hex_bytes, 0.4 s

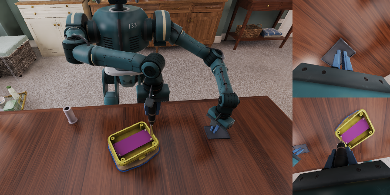R 21 458 410, 0 100 1, -100 0 -8, 30. L 342 662 467, 1 100 1, -54 0 84, 7. Base. Camera 1462, 0 68 73, 100 0 0

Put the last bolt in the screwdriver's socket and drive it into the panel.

800800800800800800FFF8017FB83B800800800EE1800800800
